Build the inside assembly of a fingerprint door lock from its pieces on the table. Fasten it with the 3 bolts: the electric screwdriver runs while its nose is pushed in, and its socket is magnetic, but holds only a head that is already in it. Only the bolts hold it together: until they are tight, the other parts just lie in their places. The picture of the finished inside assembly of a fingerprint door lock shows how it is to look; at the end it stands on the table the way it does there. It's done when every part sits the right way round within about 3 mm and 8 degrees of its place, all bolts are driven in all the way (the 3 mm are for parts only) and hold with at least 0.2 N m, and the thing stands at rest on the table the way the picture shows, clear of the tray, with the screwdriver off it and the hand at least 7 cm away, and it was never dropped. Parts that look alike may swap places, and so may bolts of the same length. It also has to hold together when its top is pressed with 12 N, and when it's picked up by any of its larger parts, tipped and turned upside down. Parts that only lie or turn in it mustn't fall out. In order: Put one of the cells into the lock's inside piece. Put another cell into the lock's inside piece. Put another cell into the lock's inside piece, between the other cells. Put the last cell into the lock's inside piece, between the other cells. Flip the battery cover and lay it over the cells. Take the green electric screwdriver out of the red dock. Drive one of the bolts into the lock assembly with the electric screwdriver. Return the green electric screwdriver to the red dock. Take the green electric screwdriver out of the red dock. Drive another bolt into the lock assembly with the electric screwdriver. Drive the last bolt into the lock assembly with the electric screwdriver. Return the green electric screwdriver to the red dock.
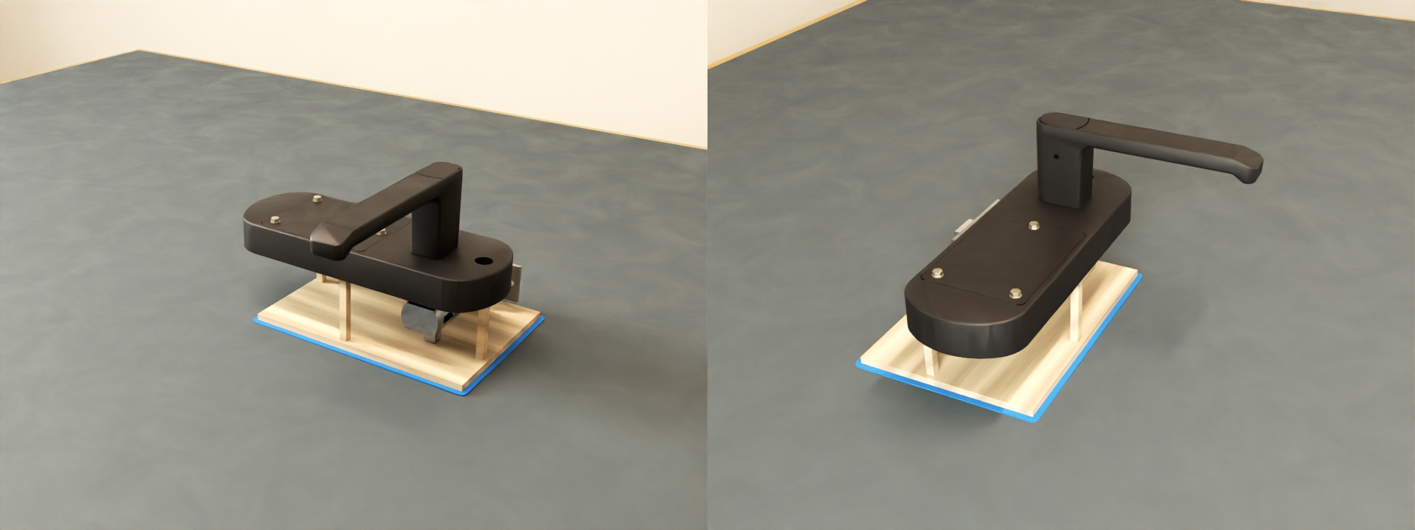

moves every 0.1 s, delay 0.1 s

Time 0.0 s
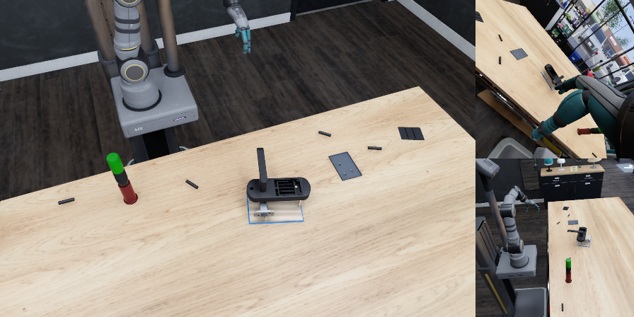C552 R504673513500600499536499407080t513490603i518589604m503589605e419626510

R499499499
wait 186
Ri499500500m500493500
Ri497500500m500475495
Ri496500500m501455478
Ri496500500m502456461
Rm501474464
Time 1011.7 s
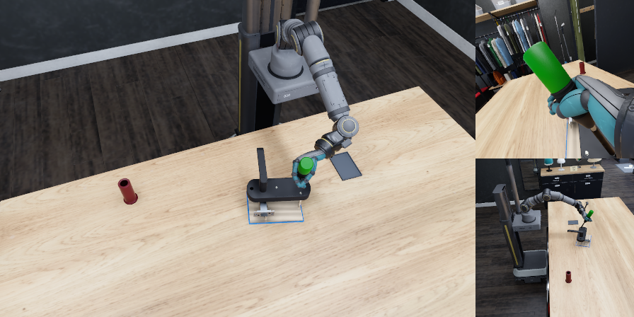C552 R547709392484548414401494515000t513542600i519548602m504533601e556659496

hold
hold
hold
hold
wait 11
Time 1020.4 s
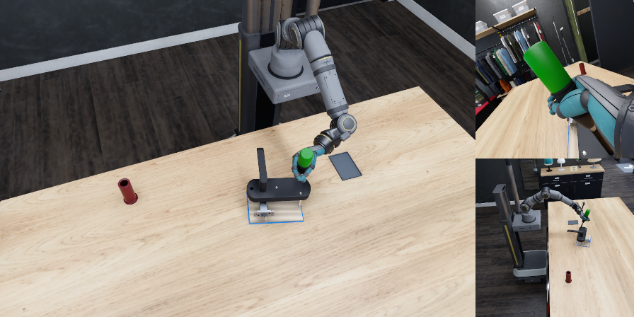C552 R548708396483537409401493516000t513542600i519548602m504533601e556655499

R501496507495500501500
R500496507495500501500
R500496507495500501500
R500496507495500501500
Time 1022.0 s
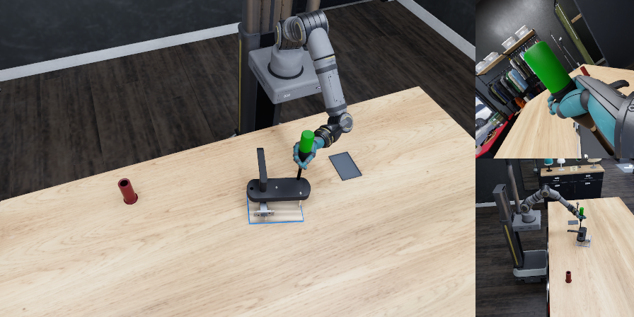C552 R549704405482510402402493517000t513542600i519548602m504533600e559652501

hold
R500500501
R500501501
hold
R500502500
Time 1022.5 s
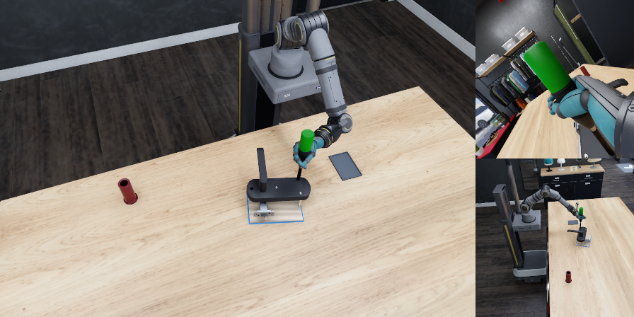C552 R549705406482509402402494518000t513542600i519548602m504533601e559652501

R500499500
hold
hold
hold
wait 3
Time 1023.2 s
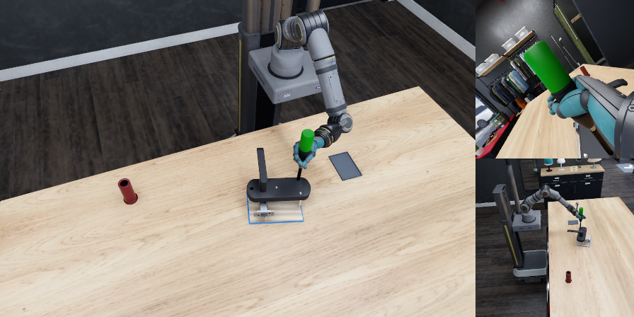C552 R549705406482509402402494517000t513542600i519548602m504533600e559652501

hold
hold
hold
hold
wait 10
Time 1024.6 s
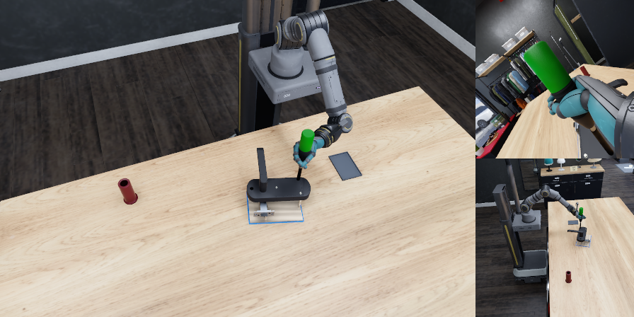C552 R549705406482509402402494517000t513542600i519548602m504533600e559652501

hold
hold
hold
hold
hold
Rt493511494
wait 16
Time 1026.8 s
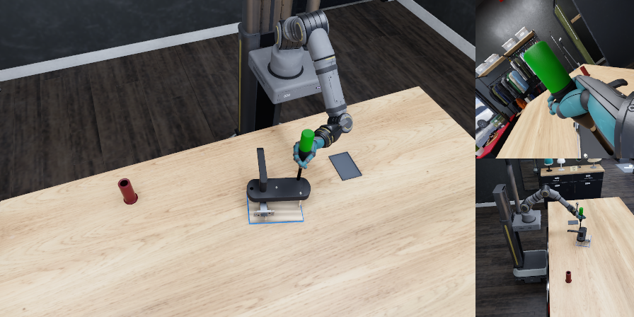C552 R549705406482509402402494517000t513542600i519548602m504533600e559652501

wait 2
Rt493513493i499492497
R499500500
hold
R499501500
R500502500
R500503500
Rt493514492
hold
Ri499492496
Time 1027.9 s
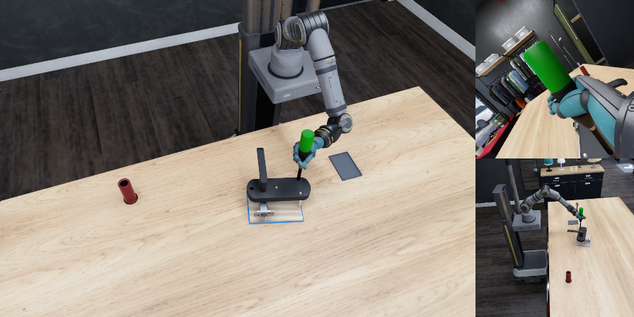C552 R549705406482509402402494517000t513542600i519547602m504533600e559653501

hold
R500502500
Ri498493497m501506505
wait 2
R499502500i499492497
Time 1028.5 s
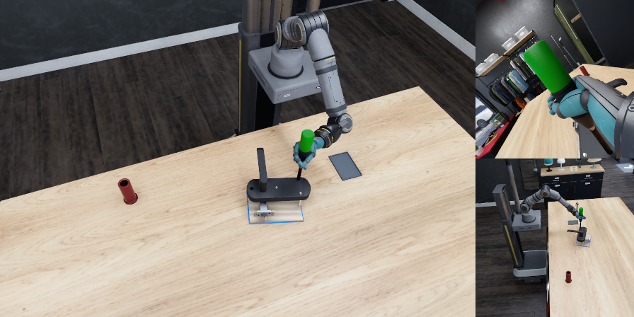C552 R549705406482509402402494517000t513542600i519547602m504533600e559653501

hold
Rt492513492
R500502500
hold
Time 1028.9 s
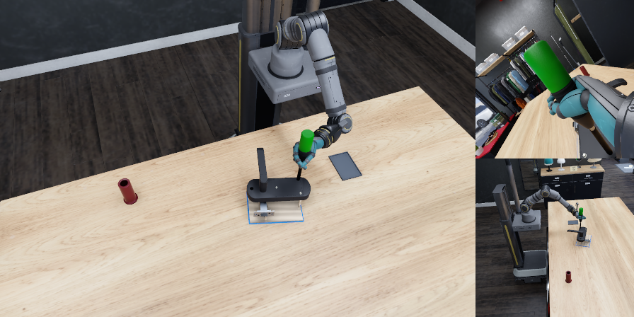C552 R549705406482509402402494517000t513542600i519547602m504533600e559653501

R500503500
hold
hold
hold
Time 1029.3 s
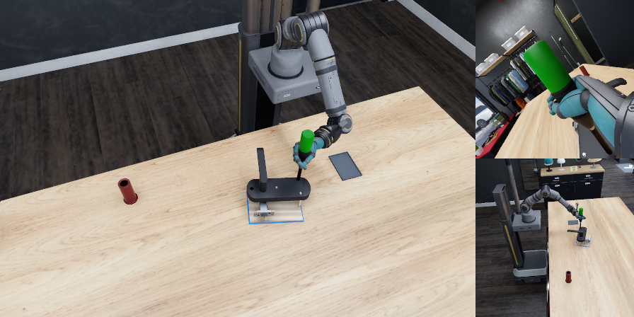C552 R549706406482509402402494517000t513542600i519547602m504533600e559653501

hold
hold
R500502499
hold
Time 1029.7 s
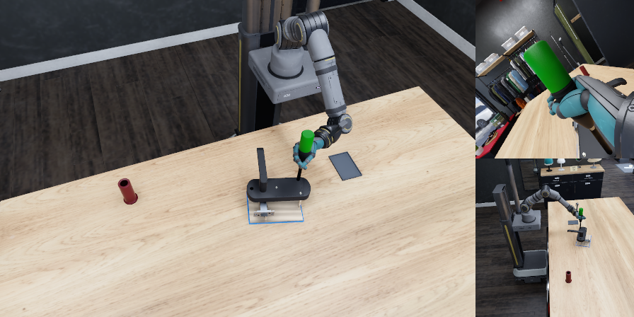C552 R549706406482509402402494517000t513542600i519547602m504533600e559653501

R500503499
hold
hold
hold
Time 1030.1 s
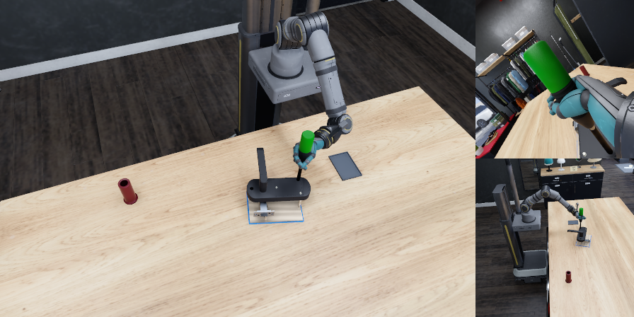C552 R549706406482509402402494517000t513542600i519547602m504533600e559653501

hold
hold
R499503501
hold
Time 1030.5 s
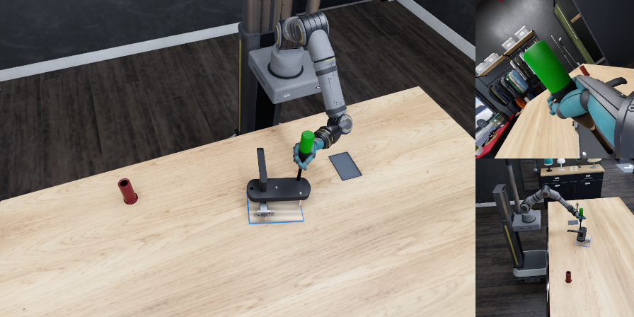C552 R549706406482509402402494517000t513542600i519547602m504532600e559653501

hold
hold
R500503499
hold
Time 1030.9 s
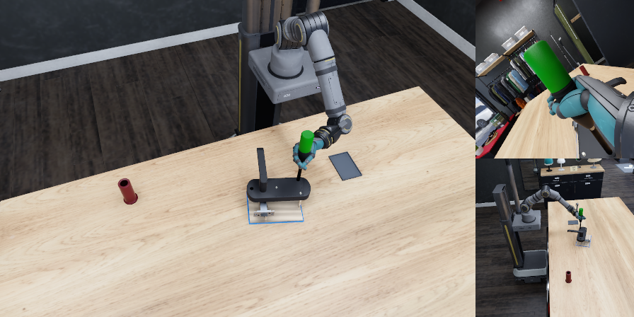C552 R549706406482509402402494517000t513542600i519547602m504532600e559653501

hold
hold
hold
hold
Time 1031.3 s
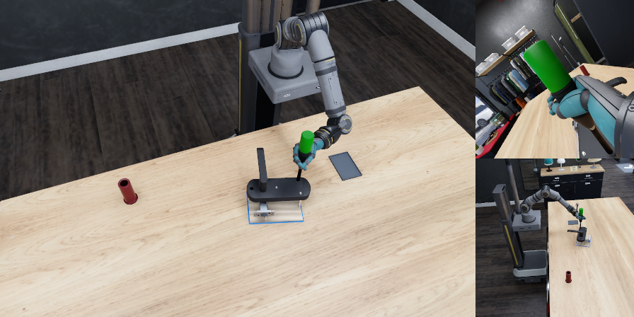C552 R549706406482509402402494517000t513542600i519547602m504532600e559653500

R500503500
hold
hold
hold
hold
hold
hold
Rt493513493
hold
hold
hold
hold
hold
hold
hold
hold
hold
hold
hold
hold
hold
hold
hold
Ri498492496
hold
hold
hold
hold
hold
hold
hold
hold
hold
hold
hold
hold
hold
hold
hold
hold
hold
hold
hold
hold
hold
hold
hold
hold
hold
hold
hold
Rm501507505
hold
hold
hold
hold
hold
hold
hold
Rt493514492
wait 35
Ri500492497
hold
hold
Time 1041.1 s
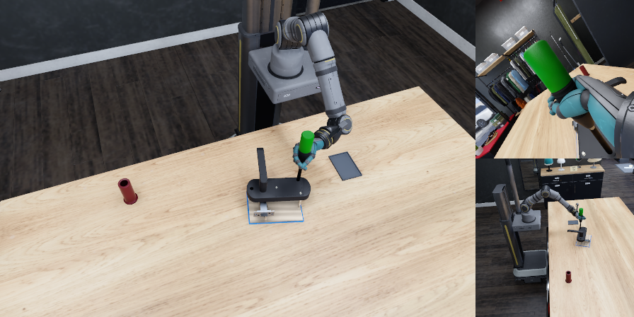C552 R549707406482510402402494517000t513542600i519547602m504532600e559653500

Ri498493497
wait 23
Rt493513493
Ri499493497
R499501500t493512494i499494498
R499499500
R499496500t493511494
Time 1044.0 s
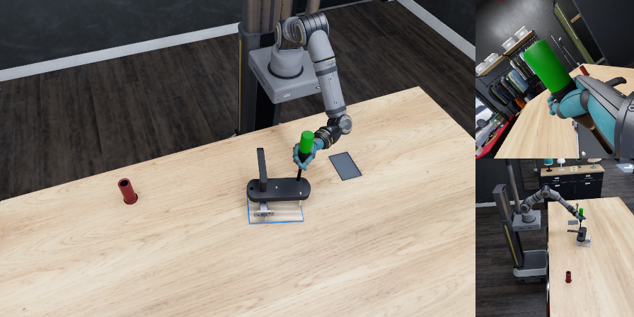C552 R549706406482510402402494517000t513542600i519547602m504532600e559653500

R499493500
R499489500
R496481501499501500500
R492475503499501500500
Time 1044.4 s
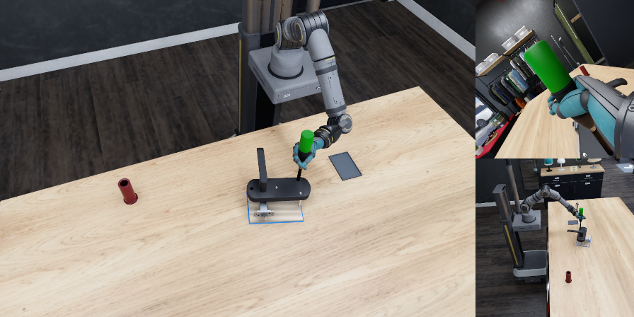C552 R549705405482509402402494517000t513542600i519548602m504532600e559652501

R484470505497503500500
R476465507496504501500t493510495
R467462510496506501500
R460462512496507501500
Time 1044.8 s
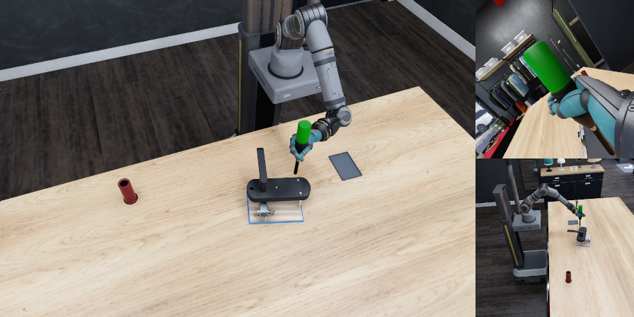C552 R545695407479506402402494520000t513542600i519548602m504532600e557647505

R454467515496508501500
R449473517497509501500
R447481518499510500500
R445488518500511500500
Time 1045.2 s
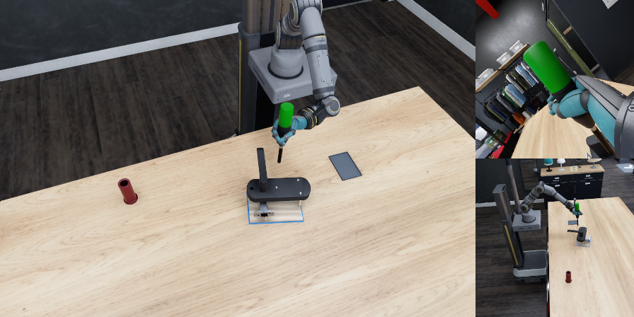C552 R529684412471501404405494529000t513542600i519548602m504532600e553641511

R445496519501512500500
R444503519502512500500
R448508518503512499500
R453509517503511499500
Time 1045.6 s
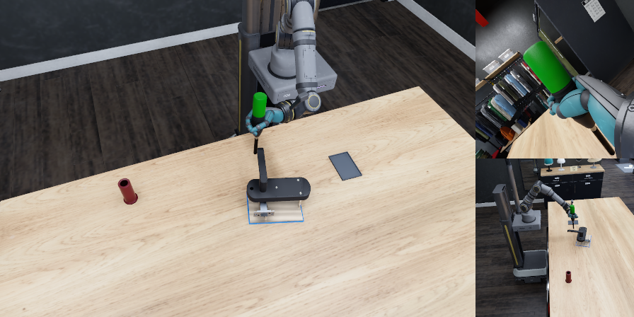C552 R510681418458501409409494542000t513542600i519548602m504532600e549639514

R464509514502509499500
R474506510502506499500
R485504506
hold
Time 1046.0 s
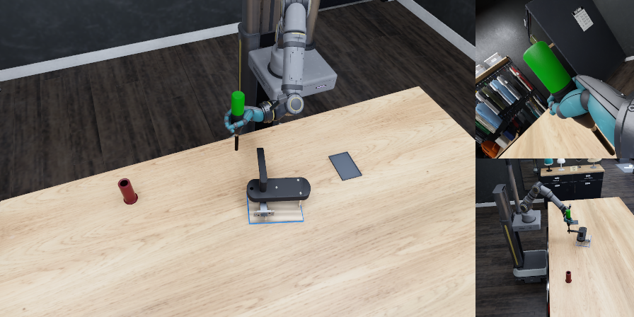C552 R495685423448503414414493551000t513542600i519548602m504532600e546640513

R498500501
hold
R500499500500501499500
hold
hold
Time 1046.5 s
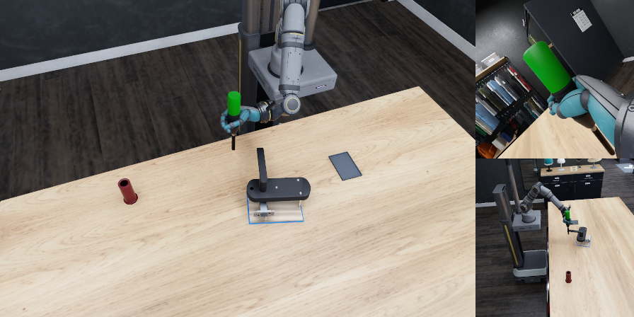C552 R493685424447504415415494552000t513542600i519548602m504532600e545640513

hold
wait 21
B500499500
B500491500
B500479500
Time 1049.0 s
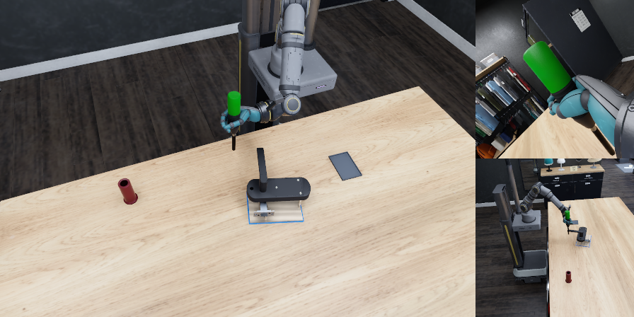C552 R493685424447504415415494553000t513542600i519548602m504532600e545640513

B500465500
B500454500
B500445500
B500438500
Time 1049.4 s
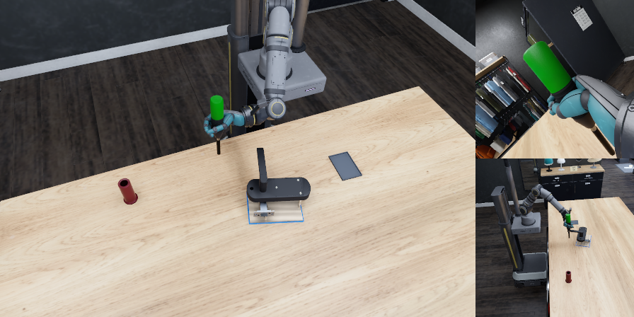C552 R479685419447504415415494553000t513542600i519548602m504532600e533640508

B500434500
B500434500
B500437500
B499443500
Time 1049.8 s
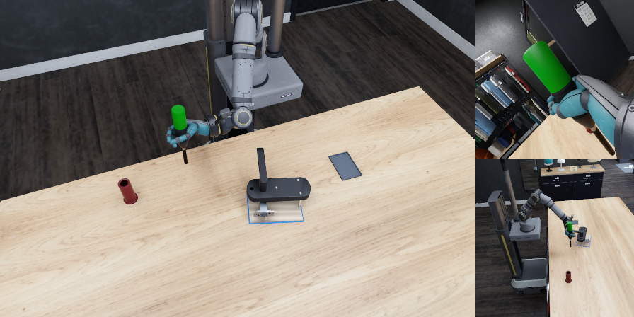C552 R453685409447504415415494553000t513542600i519548602m504532600e508640499

B499452500
B500462500
R502498501 B500475500
B500488500
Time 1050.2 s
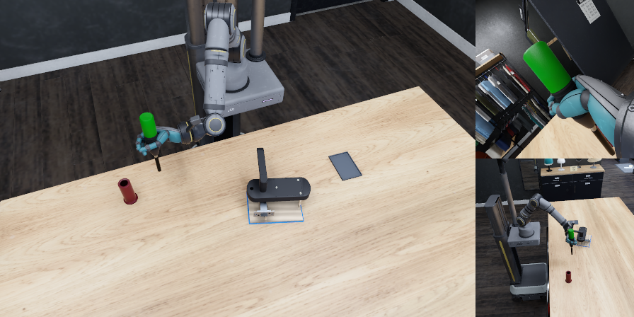C552 R436685403447504415415494553000t513542600i519548602m504532600e489640492

hold
hold
hold
hold
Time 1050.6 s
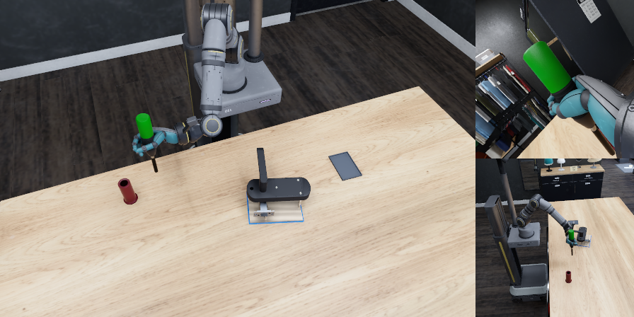C552 R435685402447504415415494553000t513542600i519548602m504532600e486640491

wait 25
Rt493511494
hold
hold
hold
hold
hold
Rm501508506
hold
hold
hold
hold
hold
hold
hold
R497500502501501500500
R492501504501502499500
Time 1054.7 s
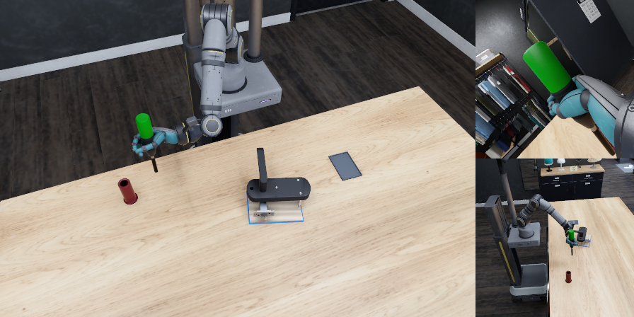C552 R434685402447504415415494553000t513542600i519548602m504532600e486640491

R482505509502505499500
R473508513503507498500
R467513516503509498500
R466517516503509498500
